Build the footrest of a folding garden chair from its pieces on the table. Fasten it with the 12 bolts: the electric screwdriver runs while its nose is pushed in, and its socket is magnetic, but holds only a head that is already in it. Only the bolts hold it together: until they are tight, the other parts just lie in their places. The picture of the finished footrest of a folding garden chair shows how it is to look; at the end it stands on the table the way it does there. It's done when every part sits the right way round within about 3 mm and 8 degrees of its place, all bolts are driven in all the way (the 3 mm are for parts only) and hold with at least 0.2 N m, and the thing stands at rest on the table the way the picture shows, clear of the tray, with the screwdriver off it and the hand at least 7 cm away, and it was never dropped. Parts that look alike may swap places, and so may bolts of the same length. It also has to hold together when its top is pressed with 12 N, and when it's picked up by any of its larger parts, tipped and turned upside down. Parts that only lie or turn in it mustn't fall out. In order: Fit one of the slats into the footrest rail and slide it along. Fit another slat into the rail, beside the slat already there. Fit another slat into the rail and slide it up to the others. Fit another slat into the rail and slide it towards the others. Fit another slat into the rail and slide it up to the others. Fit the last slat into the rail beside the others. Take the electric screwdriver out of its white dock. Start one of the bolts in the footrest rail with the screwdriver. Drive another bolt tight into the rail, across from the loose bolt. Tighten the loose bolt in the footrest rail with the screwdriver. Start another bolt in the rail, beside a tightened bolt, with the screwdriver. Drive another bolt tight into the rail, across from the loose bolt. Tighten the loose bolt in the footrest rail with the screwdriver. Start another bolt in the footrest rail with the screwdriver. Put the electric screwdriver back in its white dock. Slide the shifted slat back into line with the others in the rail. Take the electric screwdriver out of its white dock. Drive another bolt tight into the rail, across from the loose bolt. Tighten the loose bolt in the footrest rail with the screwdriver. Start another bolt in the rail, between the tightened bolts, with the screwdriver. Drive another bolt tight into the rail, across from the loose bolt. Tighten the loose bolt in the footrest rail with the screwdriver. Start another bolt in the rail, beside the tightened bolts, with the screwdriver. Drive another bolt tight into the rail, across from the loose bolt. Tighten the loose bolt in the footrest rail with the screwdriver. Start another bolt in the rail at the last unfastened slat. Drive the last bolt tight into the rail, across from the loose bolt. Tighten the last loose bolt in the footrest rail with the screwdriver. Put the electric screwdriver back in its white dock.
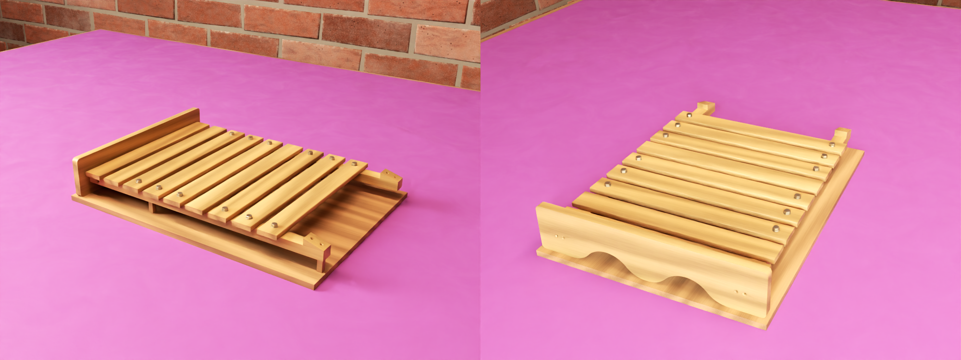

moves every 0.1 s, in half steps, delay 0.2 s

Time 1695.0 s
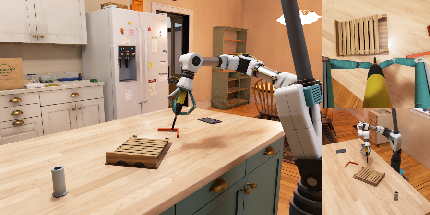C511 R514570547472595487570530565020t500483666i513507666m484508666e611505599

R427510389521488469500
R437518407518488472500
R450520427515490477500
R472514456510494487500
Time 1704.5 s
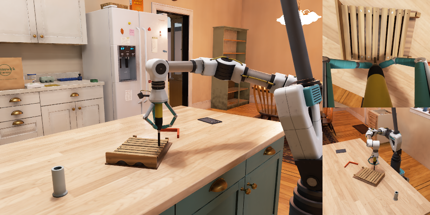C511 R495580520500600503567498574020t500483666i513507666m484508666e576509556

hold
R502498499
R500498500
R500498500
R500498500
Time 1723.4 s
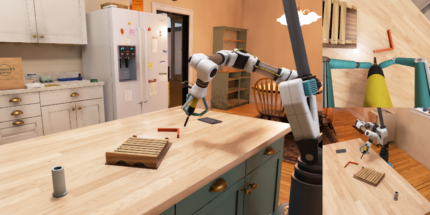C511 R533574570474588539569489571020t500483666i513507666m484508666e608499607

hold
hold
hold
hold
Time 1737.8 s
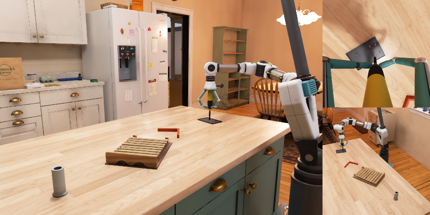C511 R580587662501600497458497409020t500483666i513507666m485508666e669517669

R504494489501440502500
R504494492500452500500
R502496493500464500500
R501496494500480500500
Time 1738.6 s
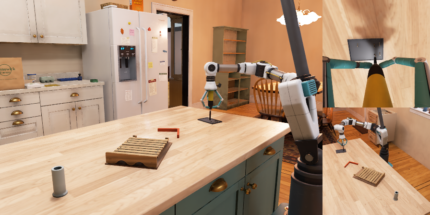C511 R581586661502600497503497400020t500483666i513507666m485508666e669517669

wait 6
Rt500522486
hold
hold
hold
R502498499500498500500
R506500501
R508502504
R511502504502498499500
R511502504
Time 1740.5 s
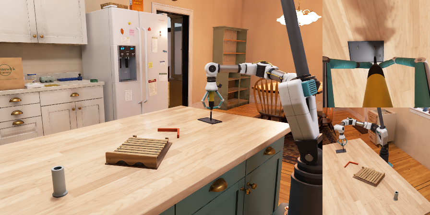C511 R583588662502600498504498400020t500483666i513507666m485508666e670518670

R500502497
R500500497
R500500497
R500500497
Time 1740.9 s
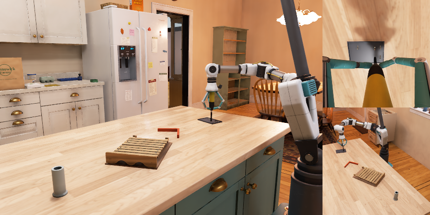C511 R583589663502600497505497400020t500483666i513507666m485508666e671518670

R501500494
R500496497
hold
hold
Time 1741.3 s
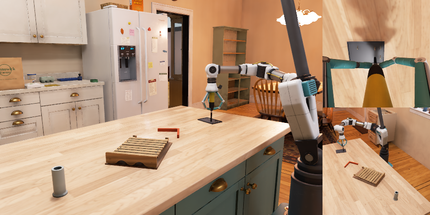C511 R583590663502600497505497400020t500483666i513507666m485508666e671519670

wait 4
R499496496503510500500
R501498494503526500500
R499498496500548500500
R499498496500566500500
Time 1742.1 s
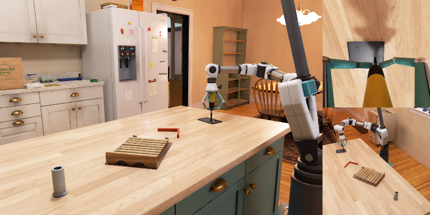C511 R583590663502600498502498400020t500483666i513507666m485508666e671518670

R499498498500570500500
R500496497500562500500
R500496497500542500500
hold
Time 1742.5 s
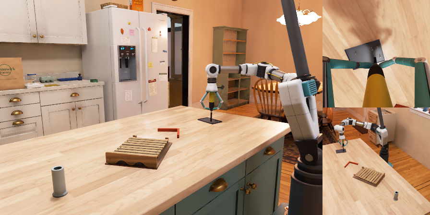C511 R583590662501600497472498404020t500483666i513507666m485508666e671518670

hold
R502492499
R499488498
R493484498
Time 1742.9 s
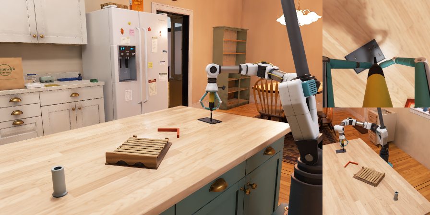C511 R583590662501600497455498411020t500483666i513507666m485508666e672518670

R486480496
R482480494
R485482494
hold
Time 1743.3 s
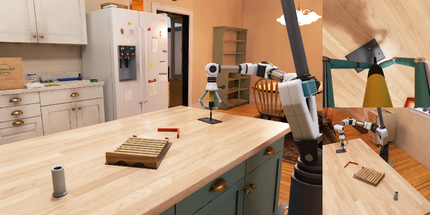C511 R582588662501600497455498411020t500483666i513507666m485507666e671518670

hold
hold
hold
hold
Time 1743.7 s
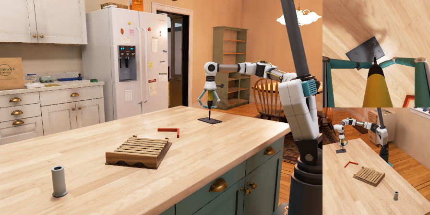C511 R580586662501600497455498411020t500483666i513507666m485507666e669517669

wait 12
Rt500522485
hold
hold
hold
hold
hold
hold
hold
Ri481489484
hold
R507492499501494504500
R517488502503484513500
R535482508506470523500
R551478512510458534500
R567480518513446538500
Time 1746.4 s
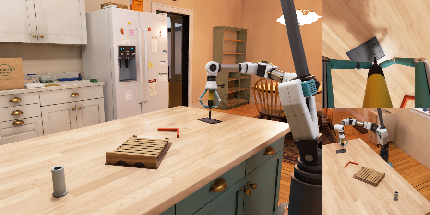C511 R581586663497600498460497409020t500483666i513507666m485507666e671517670

R578486521518440540500e664532507
R583494525523436541500
R585498528526436541500
R583502528529436538500
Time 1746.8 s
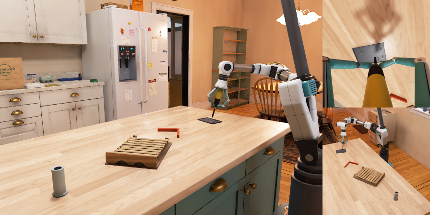C511 R592584667472596502495501400020t500483666i513507666m485507666e701522672

R580506530529436535500
R571506527532434533500
R564508525534434532500
R553508521537434532500
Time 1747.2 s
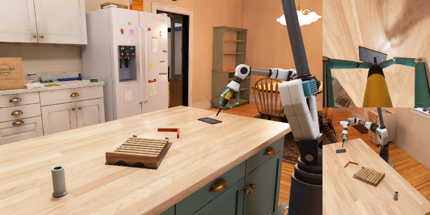C511 R604584673451587503530520407020t500483666i514508666m485506666e728531666

R542512517537434529500i478487483
R529512513537434529500
R518512509539434528500m526484478
R504510505537434529500
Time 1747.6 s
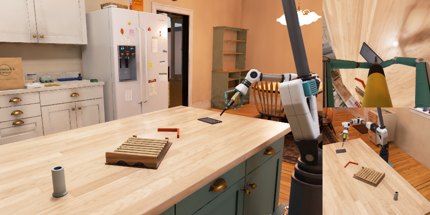C511 R610586675437578499553542427020t500483666i515508666m486505665e742535660

R492512499537432529500t500521486
R478514495534432529500i478486483
R467518491534432529500
R457522489532432533500m526485478
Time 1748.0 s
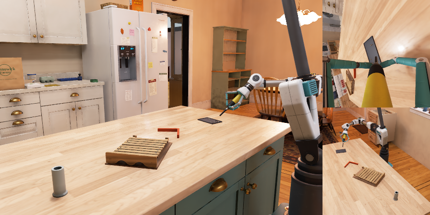C511 R610588675427566485567567467020t500483666i515508666m486505665e747538656

R452526486531432534500i478486482e446518535
R452530486528436537500
R455532490525442536500
R467528491520454533500
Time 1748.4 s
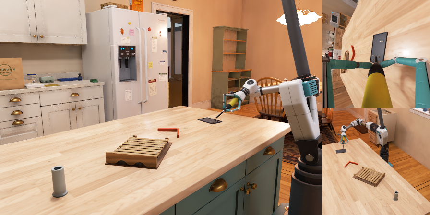C511 R602592672424556466558581505020t500483666i515508666m487506665e739541661

R476522494513466525500
R486512496510480515500
hold
Ri478485482
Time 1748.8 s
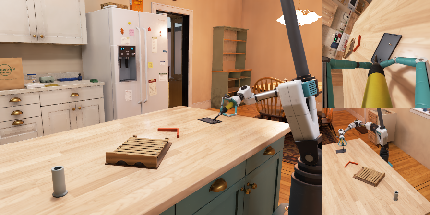C511 R597597671425547454541588524020t500483666i515508666m487506665e731545665

hold
Rm526485479
Ri478485481m526486479
hold
hold
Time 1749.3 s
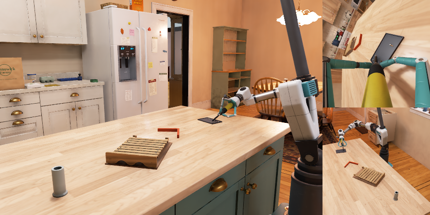C511 R597597671425547453540588525020t500483666i515508666m487506665e731546665

Ri477485481
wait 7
Ri477485480
hold
R500498497508496504500
R502498499515490508500
R500500500523484515500m525486480
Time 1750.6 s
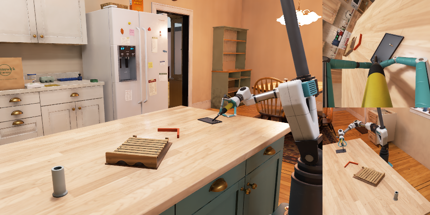C511 R597597671425547453539588526020t500483666i516508666m487506665e731546665

R498498501529478520500
R498498501529480520500i477484480
R501498502527484517500
R500496500517490512500m525487480
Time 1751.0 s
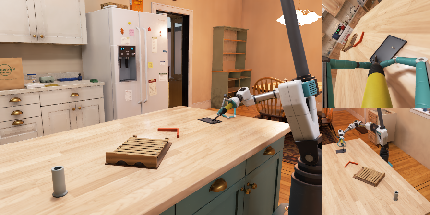C511 R597598671425546452526587542020t500483666i516508666m487506665e730547665

R502496499509494505500
hold
Ri476484479
R500496497
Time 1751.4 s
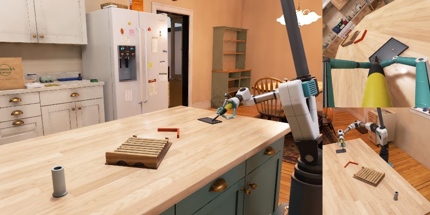C511 R597598672425546452520585550020t500483666i516508666m487506665e730547665

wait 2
R500498497
R500500497
R500502497
R500504497
R500504497
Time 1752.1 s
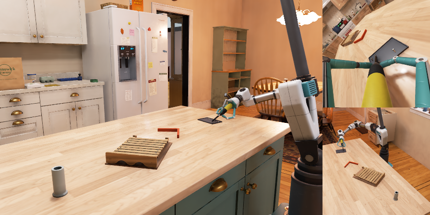C511 R597598672425546452520585549020t500483666i516508666m487506665e730548665

R500506497
R500496497
hold
Rm524488481
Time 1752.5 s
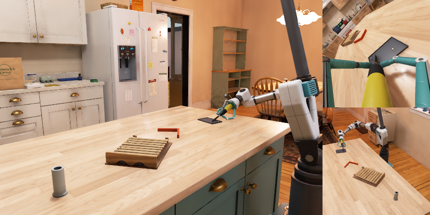C511 R597599672425545452519585549020t500483666i516507666m487506665e730548665

hold
Ri475484478
hold
hold
hold
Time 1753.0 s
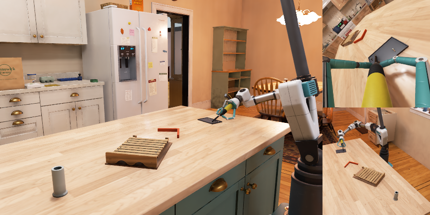C511 R597599671425545452520585549020t500483666i516507666m487506665e730548665

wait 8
R497496497i475484477
R493496495
R490496490
R488496489
R487496487
R485496489
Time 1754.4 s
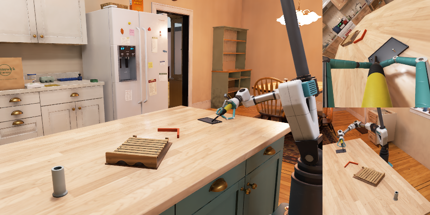C511 R595599671425545452520585549020t500483666i516507666m487506665e729548666

R485496489m524488482
R488496489
R492496491i474484477
hold
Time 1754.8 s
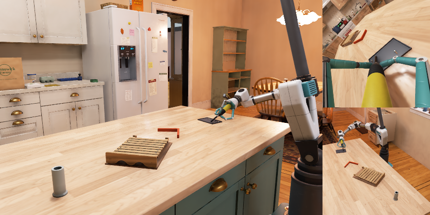C511 R593599670425545452520585549020t500483666i516507666m487506665e728548666

R496496495
hold
hold
R502496499496502495500
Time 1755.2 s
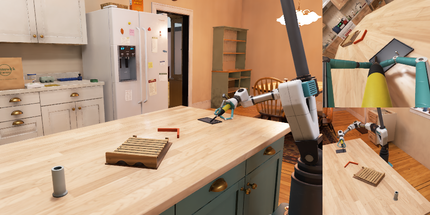C511 R592599669425545452520585549020t500483666i516508666m487506666e728549666

R506496501490508490500
R507496502485510489500
hold
R500496497
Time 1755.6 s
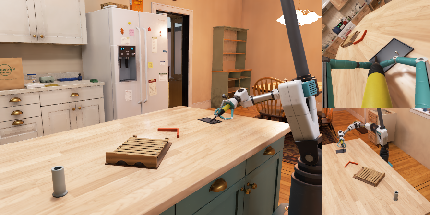C511 R592599669425546452523586546020t500483666i516508666m487506666e728548666

R496496495i474483476
R495496494
R495496494m524489482
R496496493
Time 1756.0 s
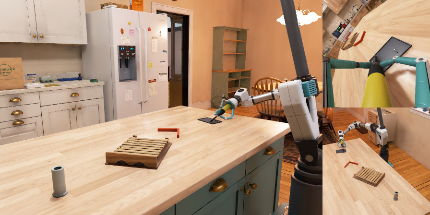C511 R592598669425545452526587542020t500483666i516508666m487506666e728548666

R498494494
R499492496
hold
R499490496
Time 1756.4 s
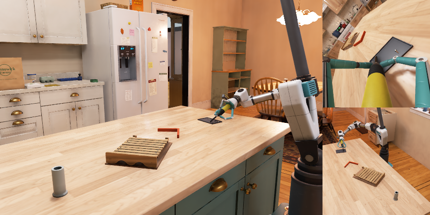C511 R592598669425545452526587542020t500483666i516508666m488507666e728548666

R500490497
R502490499
R504492502
R508490504
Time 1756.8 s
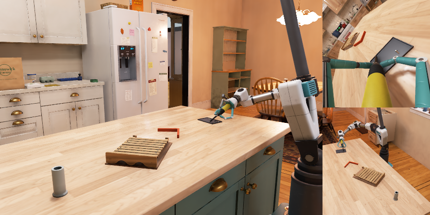C511 R592598668425546452526587542020t500483666i516508666m488507666e728548666

R511488501
R513486494
R514488489
R510490487
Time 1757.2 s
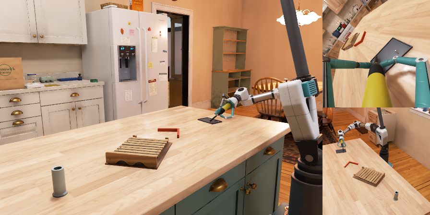C511 R593596669425546452526587542020t500483666i516508666m488507666e729548666

R505492491
Ri473483475
hold
hold
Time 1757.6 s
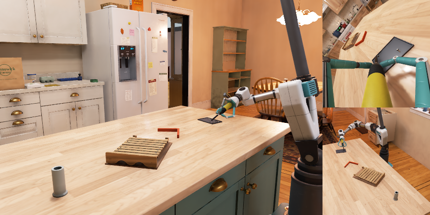C511 R595595668425546452526587542020t500483666i516508666m488507666e730547665

hold
hold
hold
hold
hold
Rm523488483
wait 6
Rt500520487
hold
hold
hold
hold
hold
R500498503503492500500
R496500508507484502500
R492502515511476504500
R490504519512472505500m523489483
